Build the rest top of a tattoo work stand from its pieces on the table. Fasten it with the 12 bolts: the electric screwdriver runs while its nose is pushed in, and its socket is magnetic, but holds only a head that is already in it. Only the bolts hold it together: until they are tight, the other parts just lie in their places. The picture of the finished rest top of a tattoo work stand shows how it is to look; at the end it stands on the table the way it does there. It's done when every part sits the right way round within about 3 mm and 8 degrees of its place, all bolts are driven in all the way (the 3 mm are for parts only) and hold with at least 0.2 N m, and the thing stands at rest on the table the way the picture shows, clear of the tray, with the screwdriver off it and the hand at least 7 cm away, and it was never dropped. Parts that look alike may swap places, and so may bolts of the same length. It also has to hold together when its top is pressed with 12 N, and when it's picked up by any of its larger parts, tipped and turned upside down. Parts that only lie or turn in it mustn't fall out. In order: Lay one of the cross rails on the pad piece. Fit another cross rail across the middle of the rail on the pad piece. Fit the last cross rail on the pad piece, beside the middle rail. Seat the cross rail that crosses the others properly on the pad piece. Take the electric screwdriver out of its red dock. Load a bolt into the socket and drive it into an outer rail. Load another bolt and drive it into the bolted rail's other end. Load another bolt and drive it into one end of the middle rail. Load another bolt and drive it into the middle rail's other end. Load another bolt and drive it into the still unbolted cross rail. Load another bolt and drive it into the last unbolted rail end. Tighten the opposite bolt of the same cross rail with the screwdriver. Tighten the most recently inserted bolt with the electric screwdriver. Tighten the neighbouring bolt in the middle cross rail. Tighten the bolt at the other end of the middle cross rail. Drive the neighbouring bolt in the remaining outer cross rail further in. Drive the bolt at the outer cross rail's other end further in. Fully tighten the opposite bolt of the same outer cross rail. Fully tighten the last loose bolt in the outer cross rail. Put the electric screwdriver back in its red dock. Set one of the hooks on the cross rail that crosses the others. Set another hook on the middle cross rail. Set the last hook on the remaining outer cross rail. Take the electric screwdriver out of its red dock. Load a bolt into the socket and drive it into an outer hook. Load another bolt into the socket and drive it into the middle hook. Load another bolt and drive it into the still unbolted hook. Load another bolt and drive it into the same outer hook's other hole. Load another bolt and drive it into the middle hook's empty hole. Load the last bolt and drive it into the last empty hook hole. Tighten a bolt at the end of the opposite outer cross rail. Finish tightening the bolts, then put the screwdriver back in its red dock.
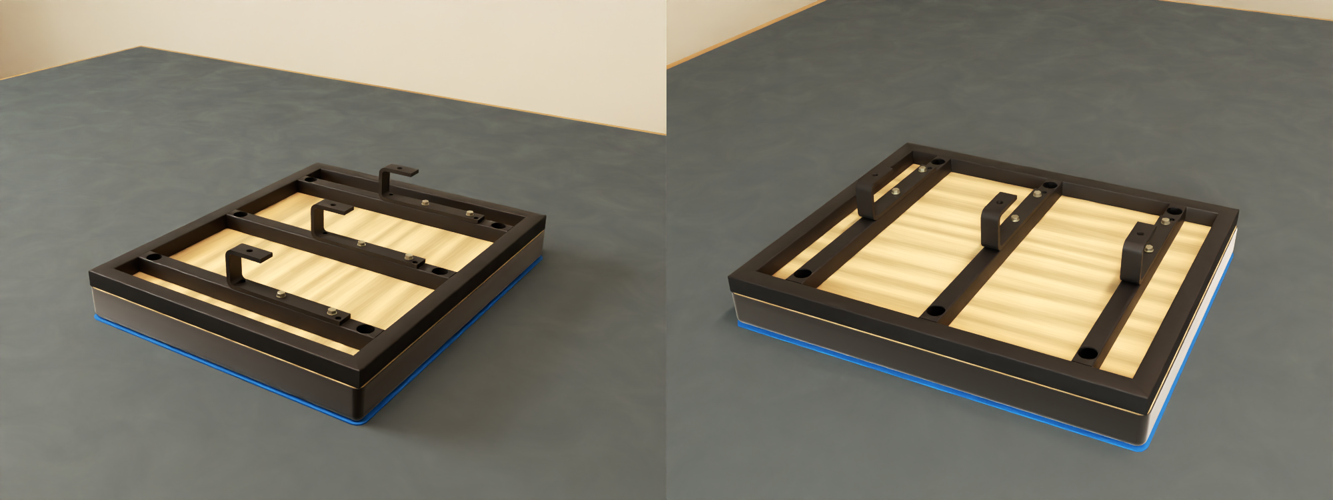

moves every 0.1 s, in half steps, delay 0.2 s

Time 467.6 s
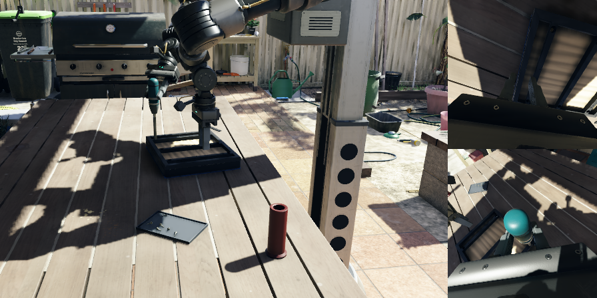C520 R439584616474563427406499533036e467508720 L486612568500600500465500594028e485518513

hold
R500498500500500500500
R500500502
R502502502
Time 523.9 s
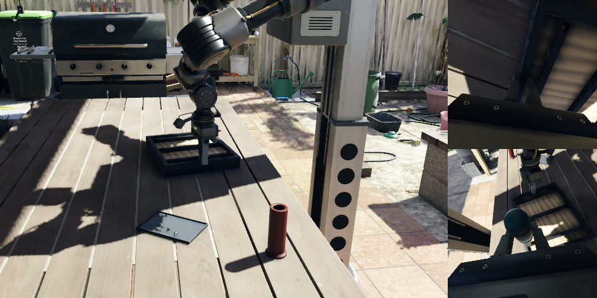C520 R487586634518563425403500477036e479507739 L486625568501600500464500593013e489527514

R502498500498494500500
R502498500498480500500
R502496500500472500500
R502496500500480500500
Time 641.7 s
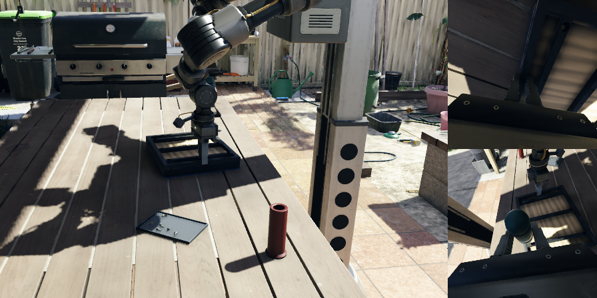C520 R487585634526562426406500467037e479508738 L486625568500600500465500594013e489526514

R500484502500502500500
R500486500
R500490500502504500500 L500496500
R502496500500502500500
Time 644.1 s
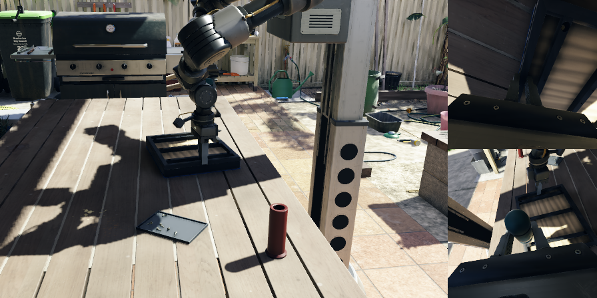C520 R488586634527562426406500465037e478508737 L486625568500600500465500594013e489526514

hold
hold
hold
hold
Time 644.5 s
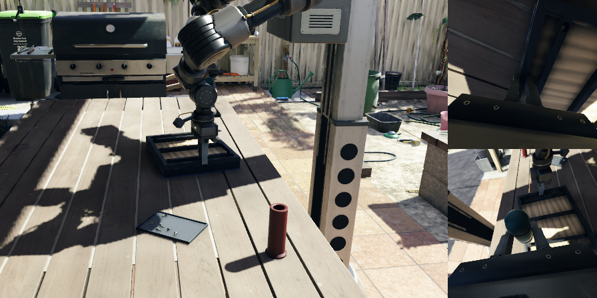C520 R488585634529562427407500464037e478508737 L486625568500600500465500594013e489526514

hold
hold
L500496500
hold
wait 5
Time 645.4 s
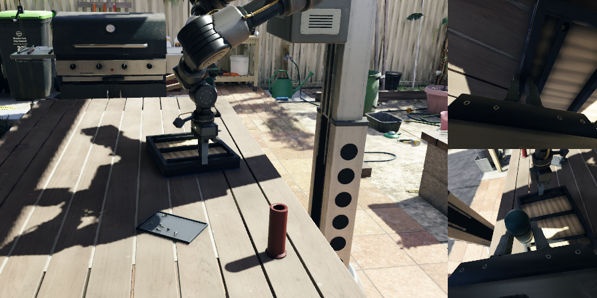C520 R487585634529562427407500464037e478508737 L486625568500600500465500594013e489526514

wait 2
R502502500
R502514500
R502514500
R500496500498502500500
R500486500
R500500500500500500500 L500500500
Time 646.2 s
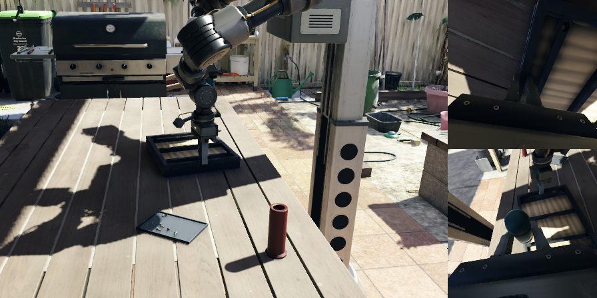C520 R488586634528562427407500464037e478509737 L486625568500600500465500594013e489526514

hold
hold
hold
hold
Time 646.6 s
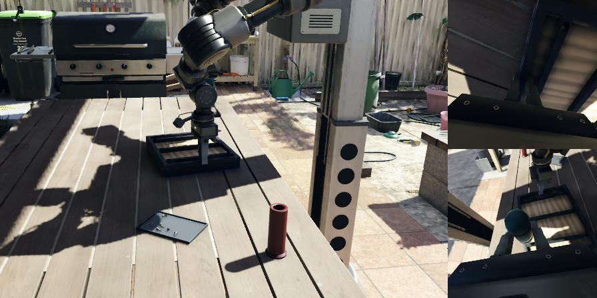C520 R488586634528562427407500464037e478509737 L486625568500600500465500594013e489526514

hold
R500498500
R500492500
R500488500
R500488500
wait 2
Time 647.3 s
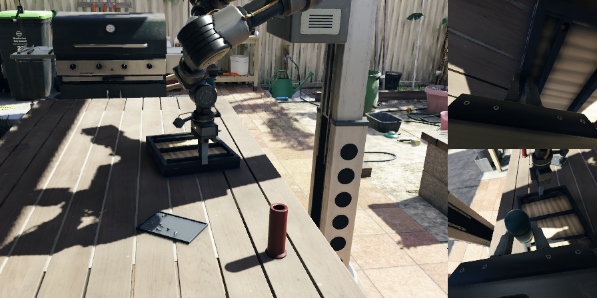C520 R488585634528562427407500464037e478508737 L486625568500600500465500594013e489526514

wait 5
L500498500
L500496500
hold
hold
hold
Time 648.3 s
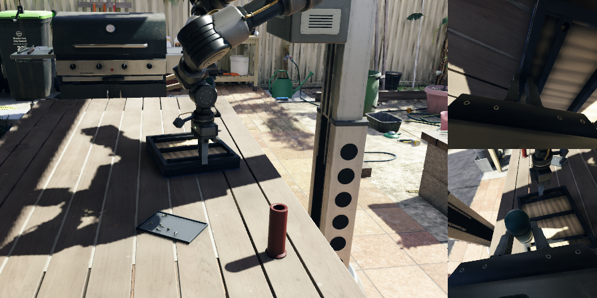C520 R487585634528562427407500464037e478508737 L486625568500600500465500594013e489526514

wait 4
R502496500
R502490500
R500486502500498500500
R500490502
hold
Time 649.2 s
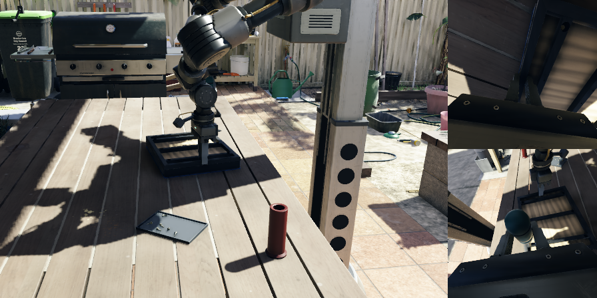C520 R488584634529562427407500463037e478507738 L486625568500600500465500594013e489526514

hold
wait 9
R500496500
R500492500 L500500500
R500484498500502500500 L500502500500500500515
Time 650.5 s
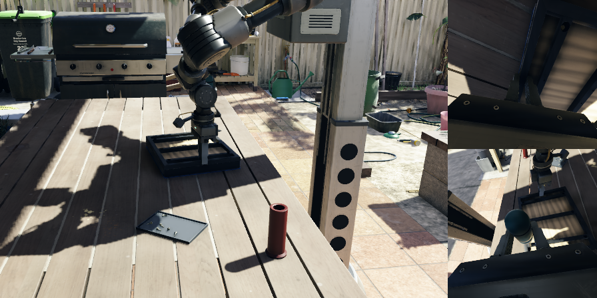C520 R488583634529562427407500463037e478507737 L486625568500600500465500594013e489526514

R491476489500506500500
R478470475500512500500
R457476451502522500500 L500496500
R437484432504532502500 L502486500
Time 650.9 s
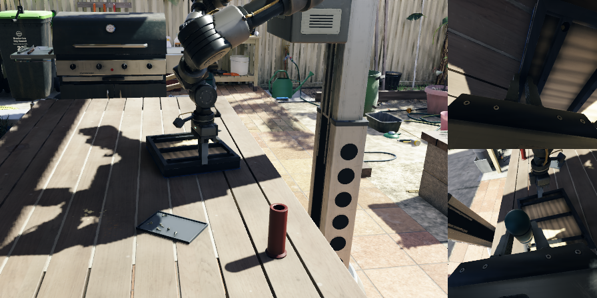C520 R486579632526562426406500467037e477505737 L485625568500600500465500594027e489526514

R424492415504538502500e464510440 L502470500
R420494409502542502500 L502456496
R417496407500544502500 L503446490
R418498409498544502500 L507440480
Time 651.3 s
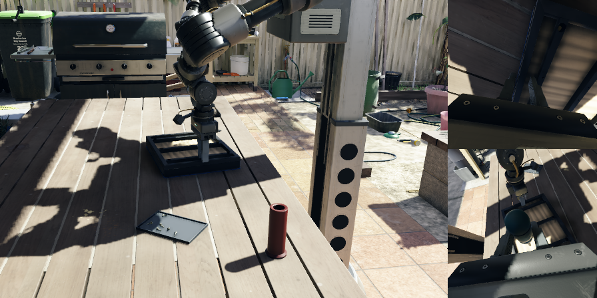C520 R474578619511564424401500486037e473506730 L486621568500600500465500594028e488525514

R418498411498544500500 L511436459
R420500413496544500500e476522417 L516432439
R433502424496538502500 L523432420
R450510439496530502500 L524430412e534424417
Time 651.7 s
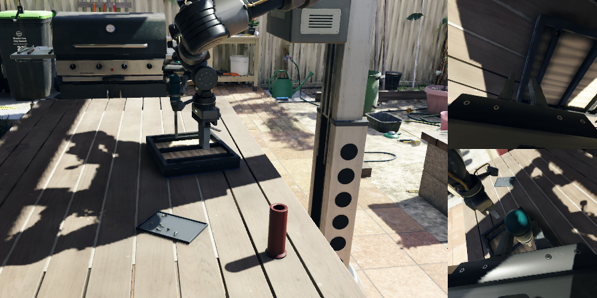C520 R456578599485564424402500519037e466512711 L487608561500600500465500594028e489514505

R472512466498518502500 L522436414e535420423
R485510485498508500500 L517442427
R496506500 L515456449
L510470467
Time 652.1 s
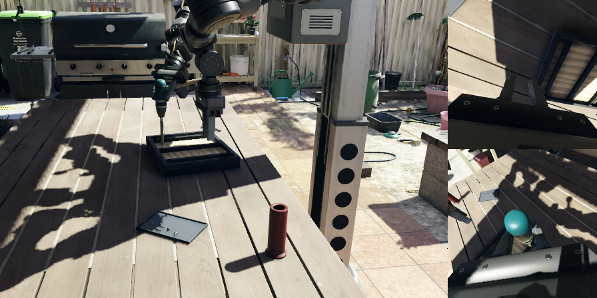C520 R449580590474563426405499533037e464517703 L491595544500600500465499594028e497500490

L505488486
L502496494
hold
hold
